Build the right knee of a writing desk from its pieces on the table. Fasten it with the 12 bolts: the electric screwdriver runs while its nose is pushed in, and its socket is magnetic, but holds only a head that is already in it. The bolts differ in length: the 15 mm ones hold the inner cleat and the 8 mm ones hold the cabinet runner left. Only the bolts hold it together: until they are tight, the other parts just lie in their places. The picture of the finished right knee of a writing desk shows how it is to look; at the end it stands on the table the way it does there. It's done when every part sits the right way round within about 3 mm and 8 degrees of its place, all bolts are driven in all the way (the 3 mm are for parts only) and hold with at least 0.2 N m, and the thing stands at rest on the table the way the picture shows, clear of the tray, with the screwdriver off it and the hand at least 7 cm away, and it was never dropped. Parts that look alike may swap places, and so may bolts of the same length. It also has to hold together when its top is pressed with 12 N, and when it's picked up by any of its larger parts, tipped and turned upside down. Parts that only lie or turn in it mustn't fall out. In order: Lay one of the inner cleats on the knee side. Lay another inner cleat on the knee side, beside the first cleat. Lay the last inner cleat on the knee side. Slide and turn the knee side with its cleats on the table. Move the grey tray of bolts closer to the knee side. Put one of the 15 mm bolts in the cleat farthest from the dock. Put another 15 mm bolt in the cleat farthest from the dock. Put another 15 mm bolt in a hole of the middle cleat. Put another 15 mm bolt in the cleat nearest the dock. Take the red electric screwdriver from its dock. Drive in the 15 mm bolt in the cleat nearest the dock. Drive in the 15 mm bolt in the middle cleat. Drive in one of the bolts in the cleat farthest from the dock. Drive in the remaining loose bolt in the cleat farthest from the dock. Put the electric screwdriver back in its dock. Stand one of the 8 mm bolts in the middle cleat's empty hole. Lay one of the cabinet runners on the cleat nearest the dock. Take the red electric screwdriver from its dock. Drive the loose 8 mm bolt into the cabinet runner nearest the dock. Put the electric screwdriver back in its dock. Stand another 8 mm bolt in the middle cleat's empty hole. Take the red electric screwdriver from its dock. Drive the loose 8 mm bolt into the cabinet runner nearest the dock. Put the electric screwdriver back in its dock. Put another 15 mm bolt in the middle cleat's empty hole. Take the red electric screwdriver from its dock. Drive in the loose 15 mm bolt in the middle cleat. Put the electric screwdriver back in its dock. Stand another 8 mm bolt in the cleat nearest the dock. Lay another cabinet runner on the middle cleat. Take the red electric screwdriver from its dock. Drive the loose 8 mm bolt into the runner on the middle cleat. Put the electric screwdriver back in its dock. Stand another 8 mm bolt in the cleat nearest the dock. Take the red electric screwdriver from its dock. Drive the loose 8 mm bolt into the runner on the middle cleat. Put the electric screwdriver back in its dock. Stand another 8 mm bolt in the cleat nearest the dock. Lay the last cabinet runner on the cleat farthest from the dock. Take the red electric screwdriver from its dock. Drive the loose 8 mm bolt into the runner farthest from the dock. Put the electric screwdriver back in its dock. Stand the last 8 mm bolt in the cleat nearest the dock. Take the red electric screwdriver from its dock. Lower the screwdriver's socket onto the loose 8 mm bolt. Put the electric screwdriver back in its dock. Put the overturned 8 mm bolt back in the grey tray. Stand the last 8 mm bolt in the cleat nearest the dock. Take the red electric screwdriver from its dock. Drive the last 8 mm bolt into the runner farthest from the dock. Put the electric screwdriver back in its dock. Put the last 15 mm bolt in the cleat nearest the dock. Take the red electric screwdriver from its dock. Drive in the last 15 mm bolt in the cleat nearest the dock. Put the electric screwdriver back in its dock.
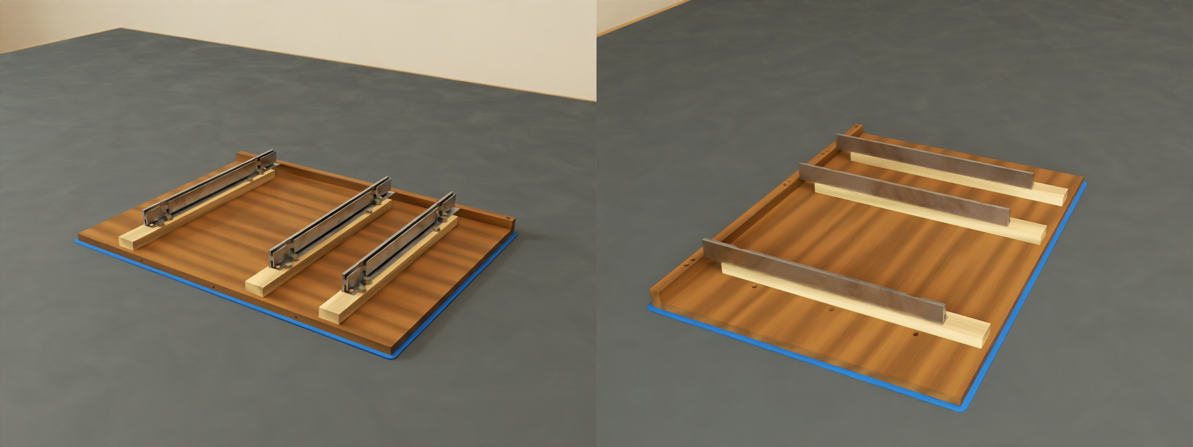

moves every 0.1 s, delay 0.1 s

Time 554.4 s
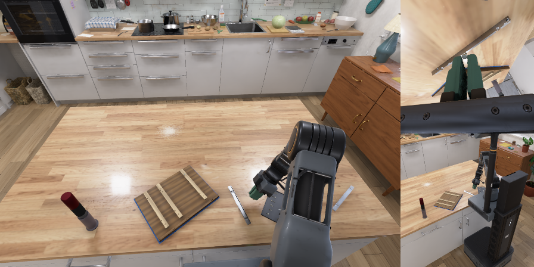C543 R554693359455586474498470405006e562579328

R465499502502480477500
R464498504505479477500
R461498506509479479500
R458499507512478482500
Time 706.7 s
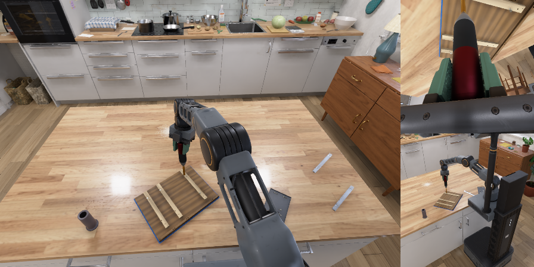C543 R479656392489596476589499455035e514582329

hold
hold
R500501501
hold
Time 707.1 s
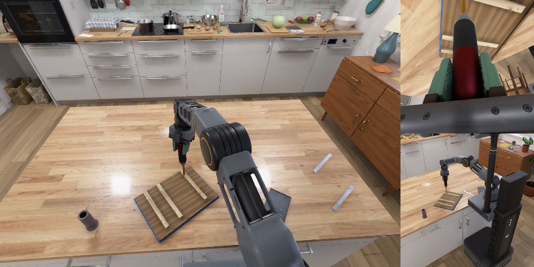C543 R479656392489596476589500455035e514582329

hold
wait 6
R500499500
R500495500
R500492501501502501500
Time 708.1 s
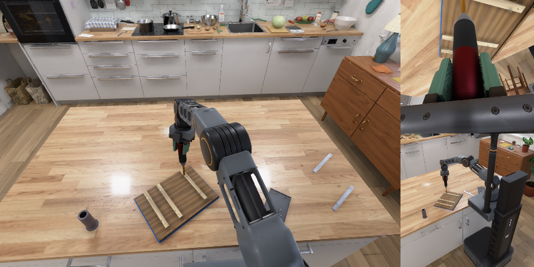C543 R479656392489596476589500455035e514582329

R501492501501505500500
R502494501500509500500
R502496502500513500500
R501496502500515500500
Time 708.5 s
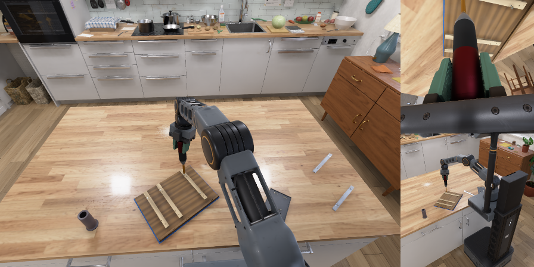C543 R479654392486597478586500449035e515580328

R501496502500515500500
R501497503500515500500
R502497503500514500500
R502498502500511500500
